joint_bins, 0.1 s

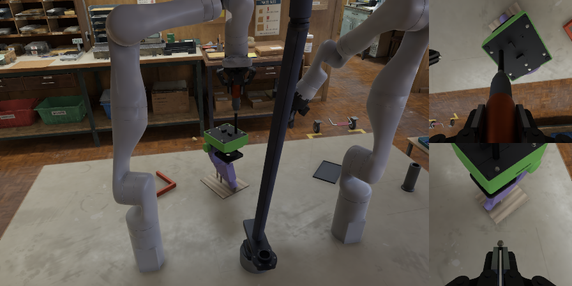R joints -62 7 -65 119 -31 54 94, 367 -173 278, 9 52 -85, 98 -18 0, 2. L joints 17 18 -56 73 31 86 120, 382 -14 433, 33 -7 -94, 16 99 -1, 34. Camera -644 199 813, 86 -11 -50, -14 -99 -3

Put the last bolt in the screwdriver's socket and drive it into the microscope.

128 128 128 128 128 128 128 0 128 128 128 127 128 129 127 0
